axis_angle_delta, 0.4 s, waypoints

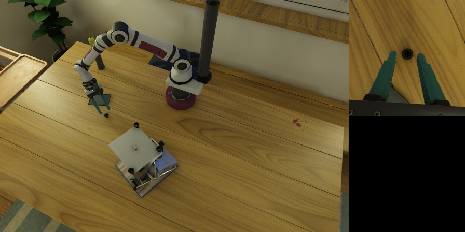R 276 -320 56, 22 40 -89, 87 -50 0, 36. Camera 768 315 1054, -51 -23 -83, -41 91 -1

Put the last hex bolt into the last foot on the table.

position: -6.2 -4.5 0.2; rotation: -0.70 0.31 0.65 6.2; gripper: 1.8
